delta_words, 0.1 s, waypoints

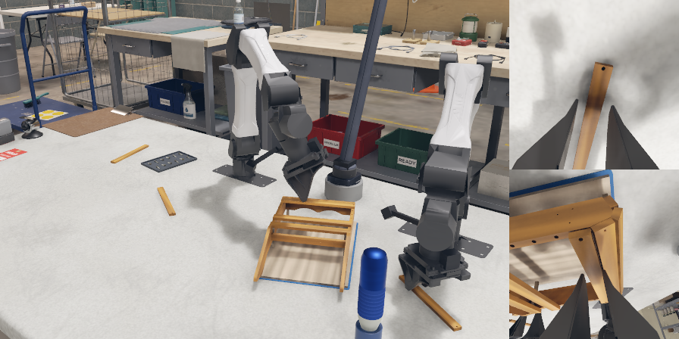R 105 540 1142, 48 87 -12, 23 0 97, 19. L 300 601 871, -1 100 -2, 95 1 31, 34. Camera 618, -1 38 92, 100 2 0

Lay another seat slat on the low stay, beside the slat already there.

R away 1 tipaway 0 L left 1 down 2 away 1 tipaway 0 open 1
